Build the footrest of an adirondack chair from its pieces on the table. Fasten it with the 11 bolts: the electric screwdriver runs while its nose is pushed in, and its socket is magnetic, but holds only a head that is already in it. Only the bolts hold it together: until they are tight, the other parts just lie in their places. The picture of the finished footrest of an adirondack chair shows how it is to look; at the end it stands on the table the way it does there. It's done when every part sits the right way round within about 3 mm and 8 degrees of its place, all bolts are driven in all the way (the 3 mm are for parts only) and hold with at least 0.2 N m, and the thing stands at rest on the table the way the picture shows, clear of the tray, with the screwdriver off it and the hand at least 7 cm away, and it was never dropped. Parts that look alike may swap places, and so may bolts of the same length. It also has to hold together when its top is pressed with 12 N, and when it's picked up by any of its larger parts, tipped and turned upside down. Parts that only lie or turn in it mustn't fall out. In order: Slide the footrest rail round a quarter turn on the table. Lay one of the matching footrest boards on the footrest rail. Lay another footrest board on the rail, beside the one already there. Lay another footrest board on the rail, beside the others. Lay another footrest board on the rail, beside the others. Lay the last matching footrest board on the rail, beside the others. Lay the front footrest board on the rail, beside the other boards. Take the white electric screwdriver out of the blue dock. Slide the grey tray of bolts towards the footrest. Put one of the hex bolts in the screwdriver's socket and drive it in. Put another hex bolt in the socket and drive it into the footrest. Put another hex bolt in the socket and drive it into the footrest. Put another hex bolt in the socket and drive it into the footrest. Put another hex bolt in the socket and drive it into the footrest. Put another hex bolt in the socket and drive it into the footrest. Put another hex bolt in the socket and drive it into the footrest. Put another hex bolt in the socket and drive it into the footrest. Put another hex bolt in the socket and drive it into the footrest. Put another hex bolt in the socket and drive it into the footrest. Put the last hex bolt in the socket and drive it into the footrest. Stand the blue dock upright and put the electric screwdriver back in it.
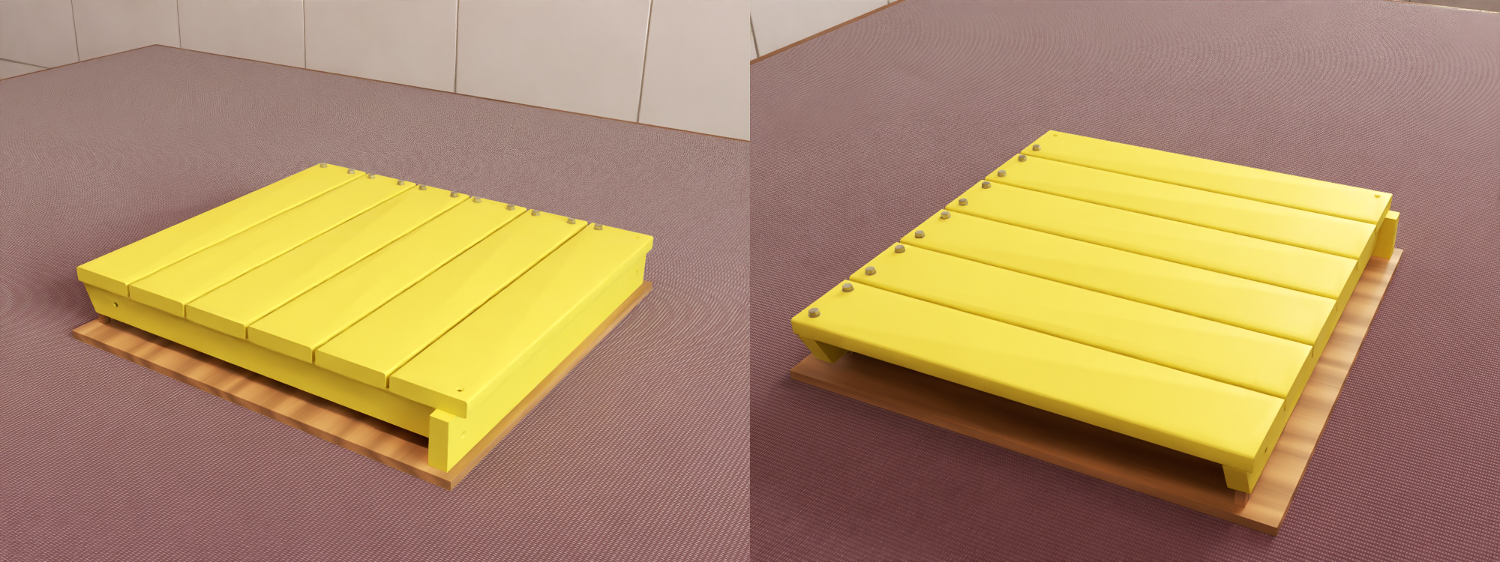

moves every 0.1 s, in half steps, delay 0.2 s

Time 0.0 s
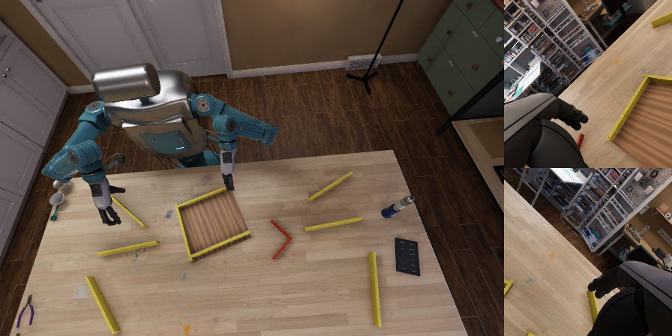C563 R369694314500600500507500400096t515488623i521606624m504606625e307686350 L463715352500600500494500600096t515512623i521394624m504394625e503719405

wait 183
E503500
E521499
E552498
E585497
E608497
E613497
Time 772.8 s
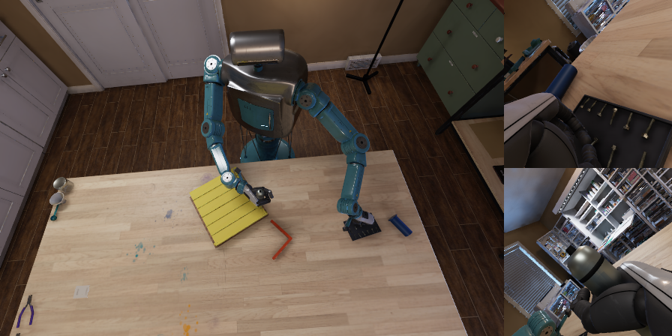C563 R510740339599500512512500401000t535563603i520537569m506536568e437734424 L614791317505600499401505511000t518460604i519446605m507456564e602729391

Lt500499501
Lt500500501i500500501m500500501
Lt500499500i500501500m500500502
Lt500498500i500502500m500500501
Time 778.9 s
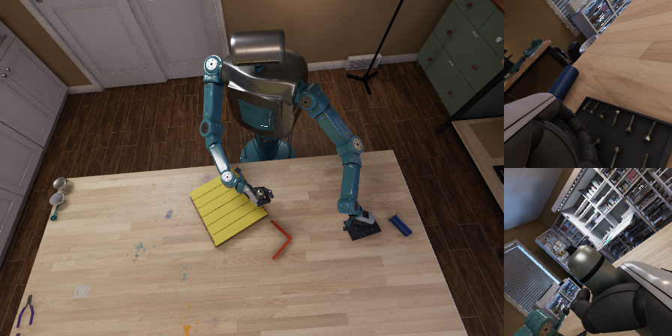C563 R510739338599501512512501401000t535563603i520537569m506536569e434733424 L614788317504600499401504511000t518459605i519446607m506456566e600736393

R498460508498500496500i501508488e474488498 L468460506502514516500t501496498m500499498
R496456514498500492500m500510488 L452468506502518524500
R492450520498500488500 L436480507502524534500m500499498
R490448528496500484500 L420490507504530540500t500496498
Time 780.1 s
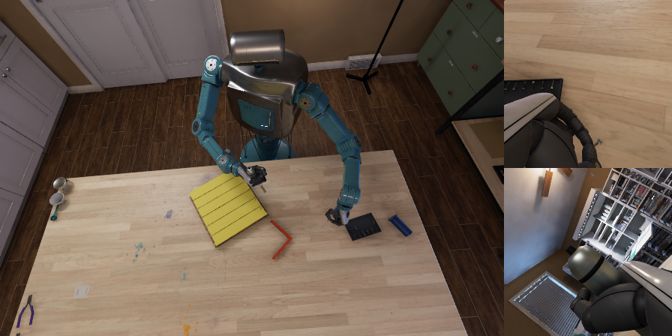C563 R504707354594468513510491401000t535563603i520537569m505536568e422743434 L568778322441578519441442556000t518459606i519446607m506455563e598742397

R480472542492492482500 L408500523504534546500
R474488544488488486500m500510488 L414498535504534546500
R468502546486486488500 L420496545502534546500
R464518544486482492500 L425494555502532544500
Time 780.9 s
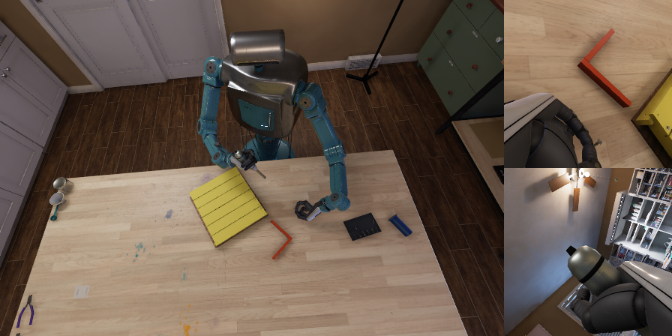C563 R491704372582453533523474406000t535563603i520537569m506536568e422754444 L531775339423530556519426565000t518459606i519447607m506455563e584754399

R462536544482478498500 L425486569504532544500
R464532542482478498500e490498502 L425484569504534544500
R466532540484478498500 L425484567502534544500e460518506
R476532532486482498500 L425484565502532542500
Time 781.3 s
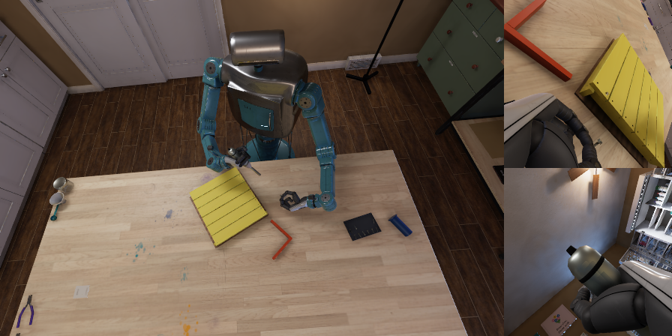C563 R482712383574457552537461416000t535563603i520537569m506536568e421755447 L514770356435503576560440553000t518459606i519447607m506455563e574761403

R486532526488486498500 L429486561504530540500
R496528516490490500500 L439490553504526534500e458512500
R502526508494492500500 L452492544502520526500e478504496
R510520502m500510489 L468494530500514518500
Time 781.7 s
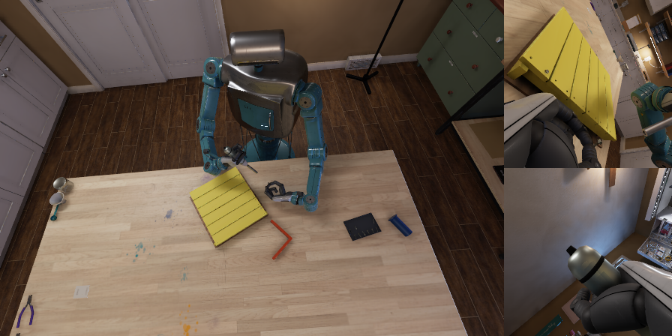C563 R478718389568460562543454423000t535563603i520537569m506536568e421756447 L501767368453487587582458538000t518459606i519447607m506455563e565764404

R512516498498498502500 L480496520500508512500
R508512498 L490498510500504506500
R504508498
R502504500498500500500m499510488
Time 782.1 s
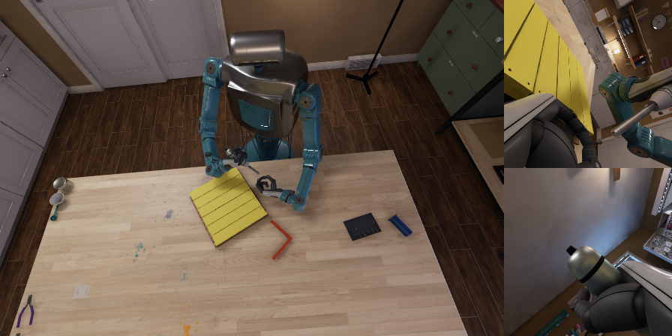C563 R479722389566461564545453424000t535563603i520537569m506536568e423755446 L496765374463482591590469530000t518459606i519447607m506455563e562765403

R502500500
hold
hold
hold
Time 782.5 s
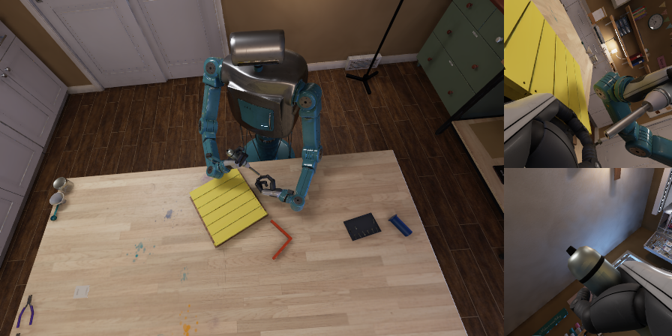C563 R480723389566461564545452425000t535563603i520537569m505536568e424755446 L495765374464482591590469530000t518459606i519447607m506455563e562765403

Rm500510488
hold
Rm501510488
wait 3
Lt501497499
hold
hold
Lt501496498
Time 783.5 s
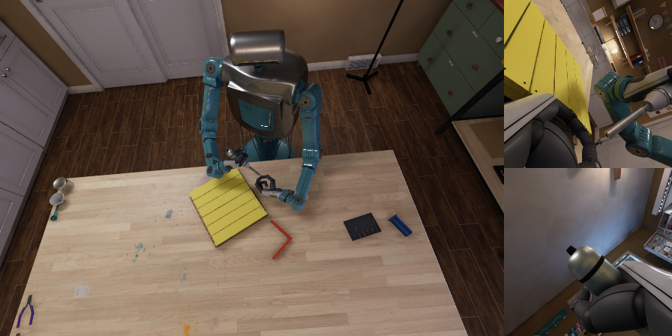C563 R480723389566461564545452425000t535563603i520537569m506536568e424755446 L495765374464482591590469530000t518459606i519447607m506455563e562765403

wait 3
Ri501508487
hold
hold
Rm500510489
hold
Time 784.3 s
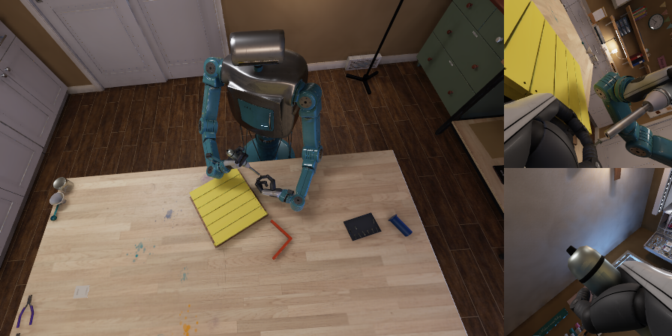C563 R480723389566461564545452425000t535563603i520537569m506536568e424755446 L495765374464482591590469530000t518459606i519447607m506455563e562765403

hold
hold
Ri502508488
hold
hold
hold
hold
hold
hold
Rm499510489
Ri501508488
hold
hold
hold
hold
Rm500510488
hold
Rm501510489
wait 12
L498500500i501505497
L494498500t501495498
Rm500510488 L492496500
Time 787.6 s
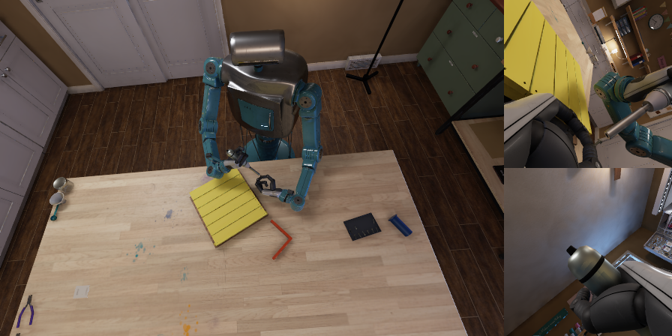C563 R480723389566461564545452425000t535563603i520537569m506536568e424755446 L495765374464482591590469530000t518459606i519447607m506455563e562765403

L494494500
L496494500
L498492500
L498492502
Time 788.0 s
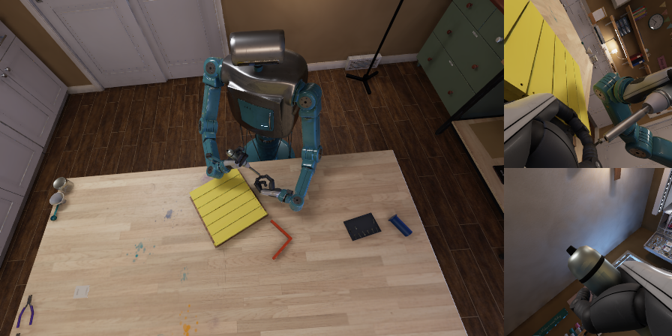C563 R480723389566461564545452425000t535563603i520537569m506536568e424755446 L494764374464482591590469530000t519459606i520447607m506455563e562765403

L498496502
L498500502
L496500502
L496500504
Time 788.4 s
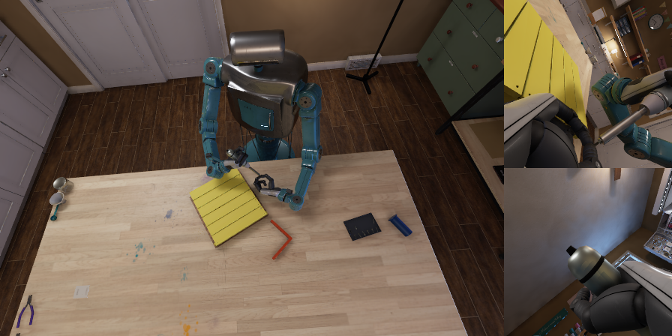C563 R480723389566461564545452425000t535563603i520537569m506536568e424755446 L494763374464482591590469530000t519459606i520447607m506455563e562765403

L496500504
Rm499510489
L498498502
Ri501509489 L500498502498502496500
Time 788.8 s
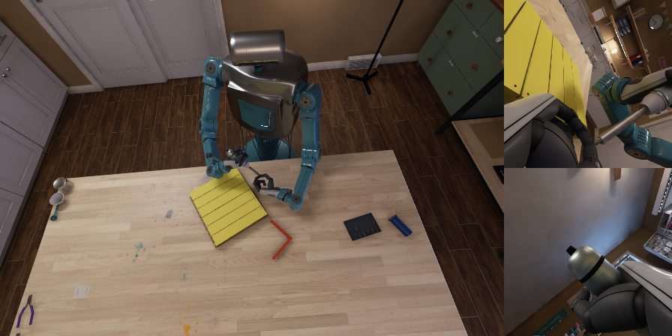C563 R480723389566461564545452425000t535563603i520537569m506536568e424755446 L493764375464482591590469530000t519459606i520447607m506455563e561765404

L502496498488506484500
Rm500510489 L504494494480508474500
L504494494476510468500
L504494496476510466500e524472462
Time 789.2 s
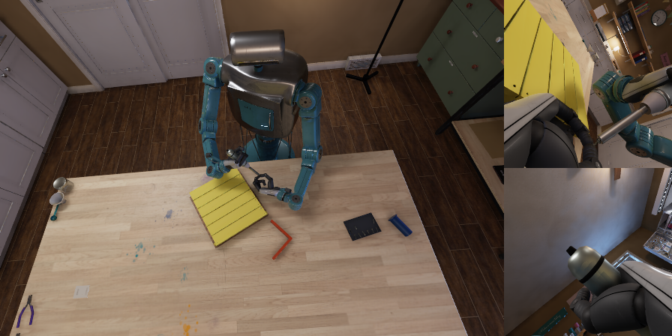C563 R480723389566461564545452425000t535563603i520537569m505536568e424755446 L493763374465489593588464529000t518459606i520447607m506455563e563763401

Ri502508488 L504492496476512464500e530462454
L504494496476504470500
Rm501510488 L504496498476488486500
L502498502476474502500t500495497
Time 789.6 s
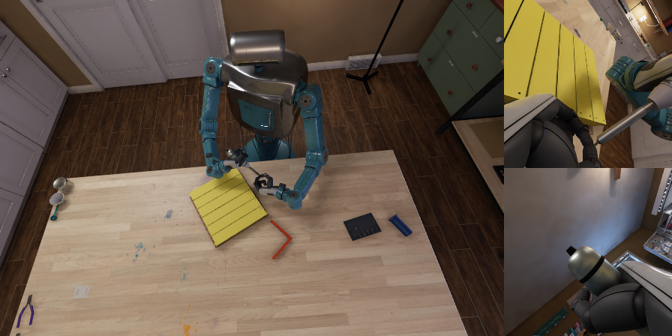C563 R480723389566461564545453425000t535563603i520537569m505536568e424755446 L494763373473516595578447532000t519459606i520447607m506455563e568757393

L502498502476468508500
L502498502476468508500
L502498502476468506500
L502498504478468506500
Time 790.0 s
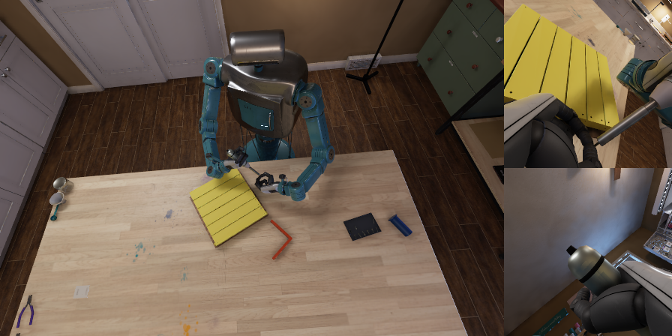C563 R480723389566461564545452425000t535563603i520537569m506536568e424755446 L494763373456529585572455553000t519459606i520447607m506455563e577759401

L502498502478468508500
Ri501508488 L502498502476468508500
L502500504476468508500
L500500504478468508500
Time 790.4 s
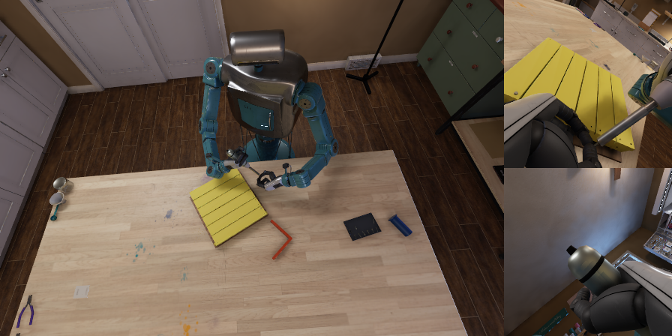C563 R480723389566461564545452425000t535563603i520537569m506536568e424755446 L494763373437540566559469575000t518459606i520447607m506455563e583762414

Rm500510488 L500500504478468508500
L500498504476468506500
L500498504476468506500
L500498504476468508500
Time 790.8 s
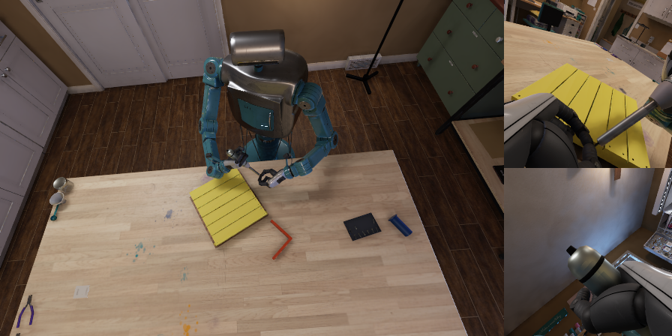C563 R480723389566461564545452425000t535563603i520537569m506536568e424755446 L493763372422546542540486590000t518459606i520447607m506455563e584765429

L500500504476468508500
Rm499510488 L500500504476468506500
L500500504476468506500t501496498e477498578
L500500504480474506500e491492558
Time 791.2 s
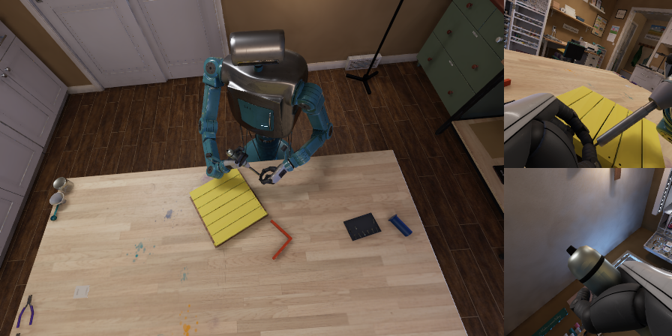C563 R480723389566461564545452425000t535563603i520537569m505536568e424755446 L493763372412547511515506599000t518459606i520447607m506455563e578767447

L498500502490486504500
hold
hold
hold
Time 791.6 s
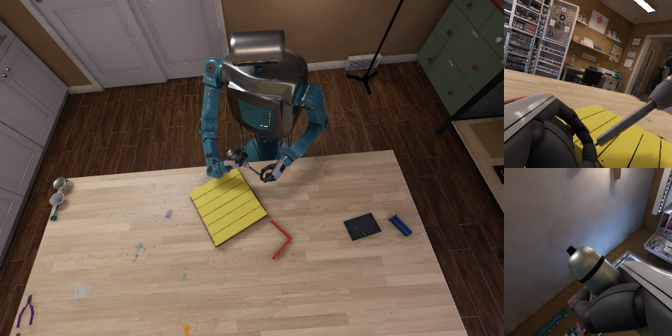C563 R480723389566461564545452425000t535563603i520537569m505536568e424756446 L493763372411545496503515599000t518459606i520447608m506455563e577766455

Rm500510489
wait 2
Rm501510488
Lt501497498e508496498
Li500504497
L502502500e514496496
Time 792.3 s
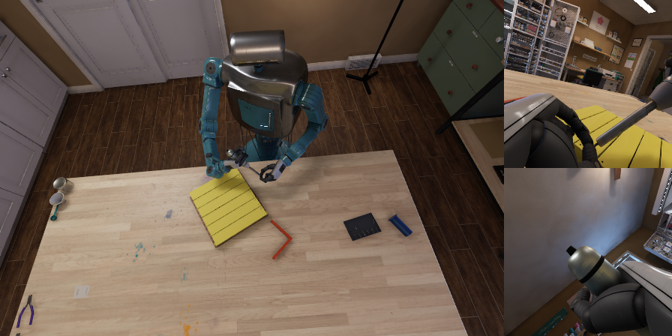C563 R480723389566461564545452425000t535563603i520537569m506536568e424755446 L493763372411545496503515599000t518459606i520447608m506455563e577766455

L504506500t501498499
L506508500i501503498
L508510500m500501501
Ri501508487 L506508500
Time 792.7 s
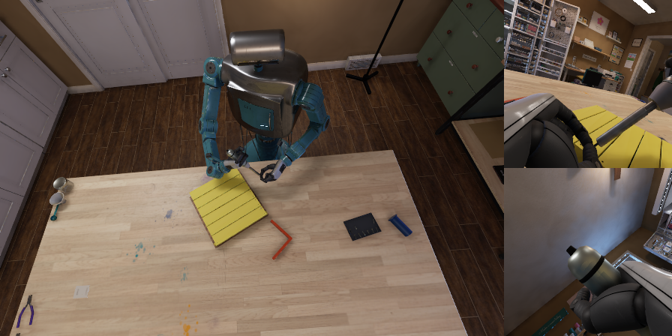C563 R480723389566461564545452425000t535563603i520537569m506536568e424755446 L493764372411545496503515599000t519459606i519447607m506455563e579765454

Li500503498
Lm500500501
hold
hold
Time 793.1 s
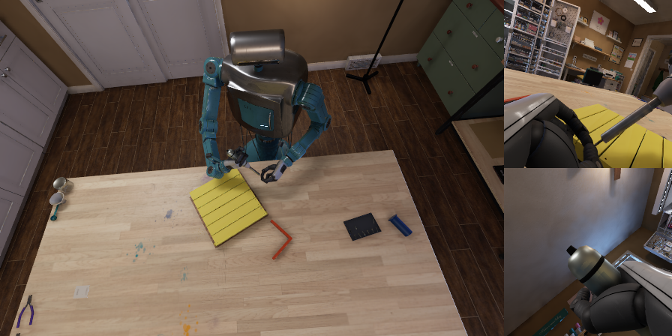C563 R480723389566461564545452425000t535563603i520537569m506536568e424755446 L494765371411545496503515599000t519459606i519447607m506456564e580765454

Rm500510489 Lm500500501
Lt499498499
hold
hold
hold
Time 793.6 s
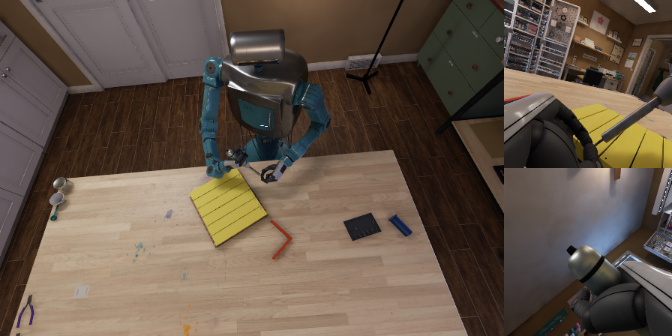C563 R480723389566461564545452425000t535563603i520537569m506536568e424755446 L494765372411545496503515599000t518459606i519447607m507456565e580765454

hold
Rm499510488
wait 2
Ri502508488
hold
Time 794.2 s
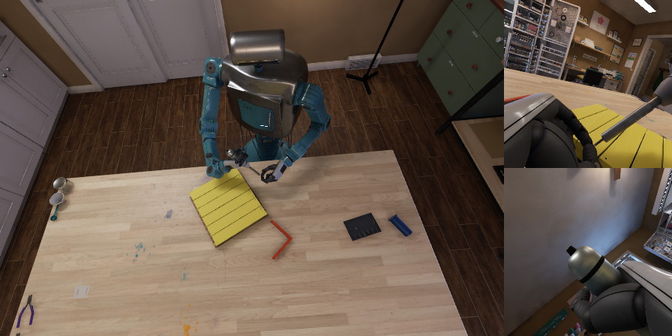C563 R480723389566461564545452425000t535563603i520537569m505536568e424755446 L494765371411545496503515599000t518459606i519447607m507456565e580765454

Rm500510489
hold
hold
hold
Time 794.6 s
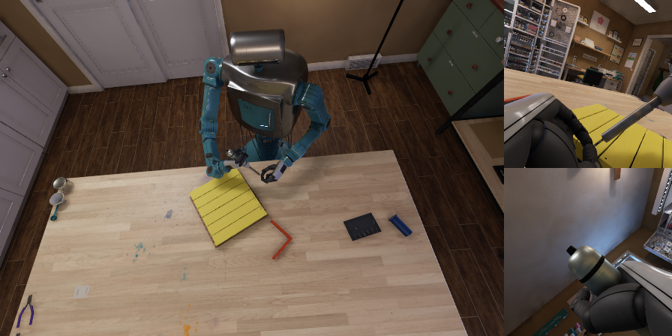C563 R480723389566461564545452425000t535563603i520537569m505536568e424755446 L494765372411545496503515599000t518459606i519447607m507456565e580765454

Rm501510489
hold
Ri501508488
hold
hold
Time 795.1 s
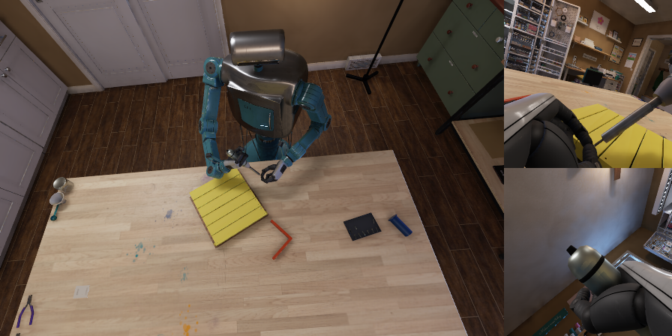C563 R480723389566461564545452425000t535563603i520537569m506536568e424755446 L494765372411545496503515599000t518459606i519447607m507456565e580765454

hold
hold
Rm500510488
hold
hold
hold
hold
Rm499510489
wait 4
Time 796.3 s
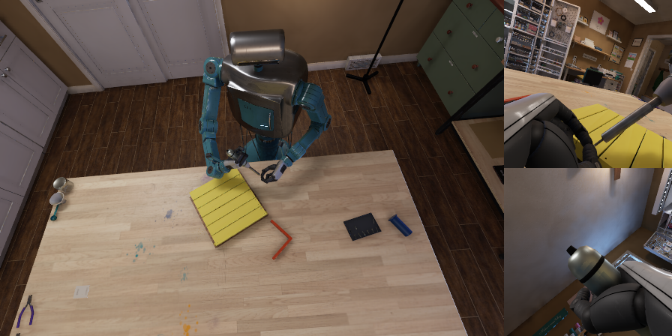C563 R480723389566461564545452425000t535563603i520537569m505536568e424755446 L494765371411545496503515599000t518459606i519447607m507456565e580765454

hold
hold
Rm500510488
hold
hold
Rm501510489
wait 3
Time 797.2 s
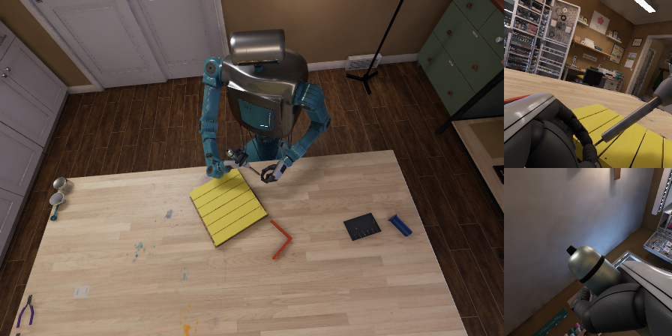C563 R480723389566461564545453425000t535563603i520537569m506536568e424755446 L494765372411545496503515599000t518459606i519447607m507456565e580765454

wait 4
Rm500510488
L500502500
Ri501509489 Lt500499500i500501500
Lt500501500i500499500
Lt500502500
Lt500503500i500498500
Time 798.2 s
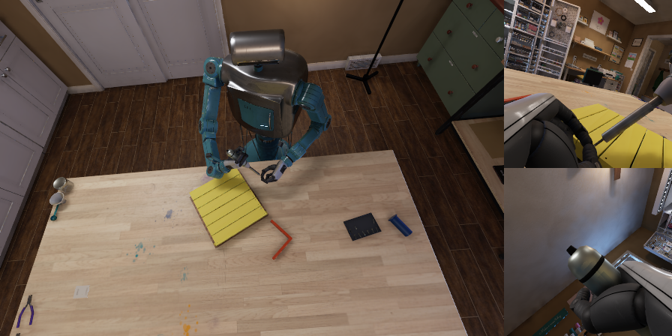C563 R480723389566461564545452425000t535563603i520537569m506536568e424755446 L494765371411545496503515599000t518459606i519447607m507456565e580765454

Lt500503500i500497500
Rm499510488 Lt500504500i499495500m500500501
Ri501508488 Lt500504500m500501505
Lm500500506
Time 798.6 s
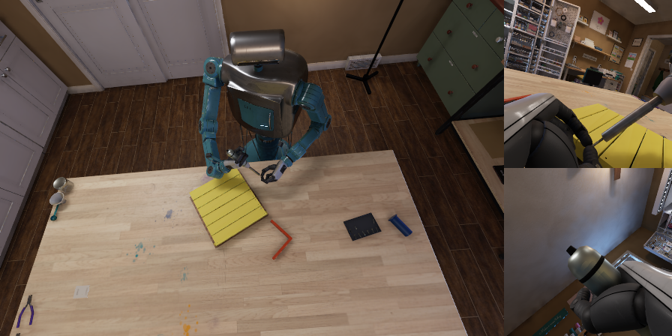C563 R480723389566461564545452425000t535563603i520537569m506536568e424755446 L494765371411545496503515599000t518462606i519444607m507456565e580765454

Lm500500503
R500498500 Lm500500502
R498494502i502508488m501510489 L502500500m500500502
R496490502 L504502500
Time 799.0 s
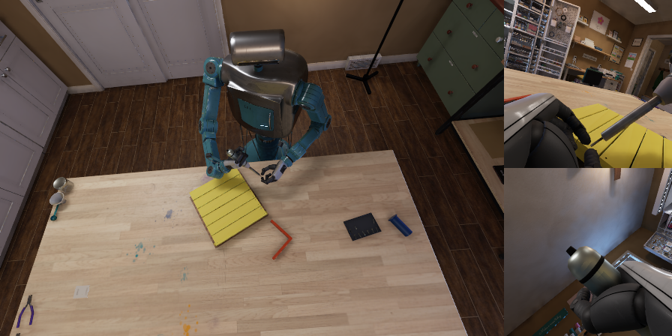C563 R480723389566461564545452425000t535563603i520537569m505536568e424755446 L494765371411545496503515599002t518466606i518440607m507456570e580765454

R490486502 L504506498m500500502
R486480502 L506510498m500500502
R488478496500504504500 L508512498
R494478488502506508500m500510488 L510514496
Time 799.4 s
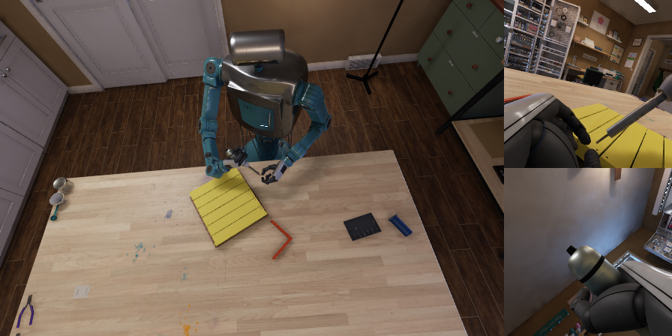C563 R478721389566461564545452425000t535563603i520537569m506536569e422755446 L495766371411545496503515599003t518466606i518440607m507456572e582764454

R506482472506510512500e478486492 L510512496m500500501
R518488458510514516500 L508508494
R531496444512518520500 L508510488504500498500
R539502436512522524500 L512512478508502498500
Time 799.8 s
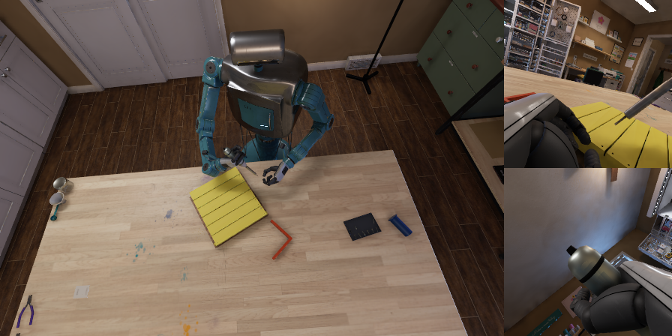C563 R479717384573464558543460420000t535563603i520537569m506536568e419752444 L497769370411545496503515599002t518466606i518440607m507456574e584763453

R545506430514524526500i501508488 L516516464516502496500
R547506428516524526500 L519518450520504494500
R547506428516524528500 L521522440524504492500
R547504428514524528500e498460466 L523526436526504492500
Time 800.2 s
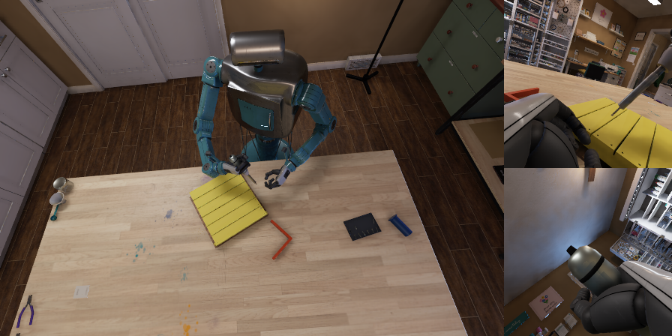C563 R487718371585471544537473411000t535563603i520537569m506536568e420748439 L500771365412547501504507600002t518466606i518440607m507456574e587764444

R549504428514524528500 L523524442524504492500
R549504428514524526500 L521520450520504494500
R545510436514524524500 L516514464514502496500
R541516444512520522500e508456468 L510510478510500496500
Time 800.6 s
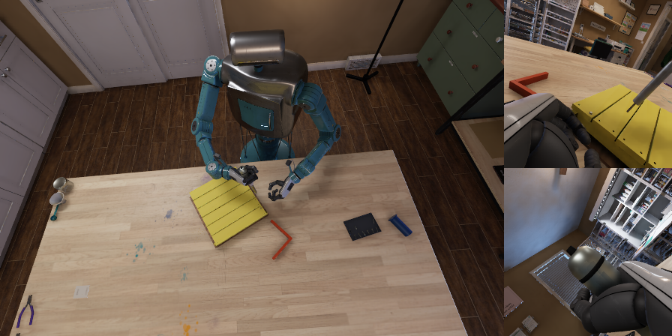C563 R497720355595484528526489404000t535563603i520537569m506536568e421739431 L504776353414550512508489599002t518466606i518440607m507456574e590762428

R530526456510516518500e506460474 L504504490
R522530468506512514500
R512532480504508510500e506484490 L500500500500500500500
R506528492e502490494
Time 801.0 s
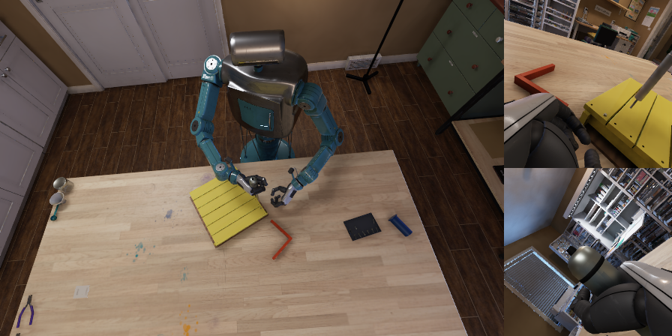C563 R505725344599495515515500401000t535563603i520537569m506536568e424733426 L506778349415551516508483598002t518466606i518440607m507456574e590761425

R502522496
R500516500e500500500
R500508502
hold
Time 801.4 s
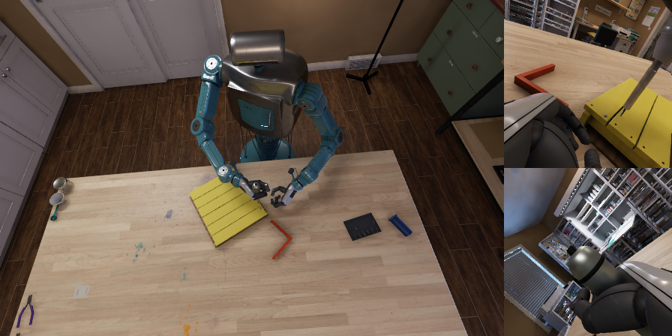C563 R506730342599497512512501401000t535563603i520537569m506536568e425732426 L506778349415551516508483598002t518466606i518440607m507456574e590761425

R500500500
Ri501508487
R502500500500500502500
hold
hold
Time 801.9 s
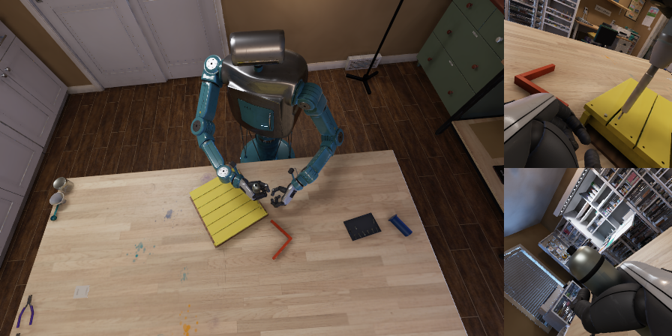C563 R506731342599497512512501401000t535563603i520537569m506536568e425732426 L506778349415551516508483598002t518466606i518440607m507456574e590761425

Rm499510488
hold
hold
Rm500510488
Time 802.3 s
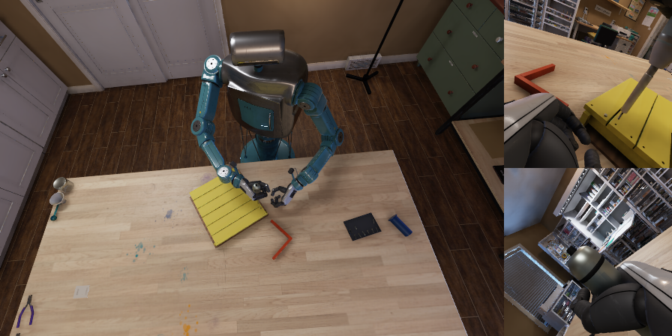C563 R506731342599498512512501401000t535563603i520537569m505536568e425732426 L506778349415551516508483598002t518466606i518440607m507456574e590761425

hold
Ri502508488
hold
Rm501510488
R500498500
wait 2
